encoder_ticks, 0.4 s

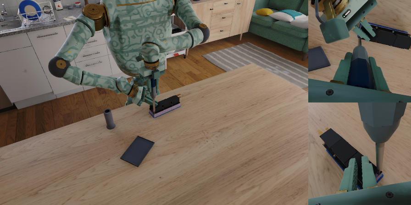R joints 62 51 -112 118 -16 -25 -96, 368 -78 832, 42 71 -57, 86 -51 0, 10. L joints 80 -4 -85 85 112 -115 -50, 396 -97 956, 0 0 -100, -7 100 0, 29. Torso joints 354. Base. Camera 1135 -427 1517, -71 32 -63, 45 89 -5
2756,2627,775,3389,1869,1762,958,10,2962,2000,1077,3010,3323,737,1480,29,354,0,0,2048

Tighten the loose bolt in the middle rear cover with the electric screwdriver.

2797,2676,745,3450,1897,1754,940,10,3011,2042,1086,3069,3388,716,1511,0,354,0,0,2048
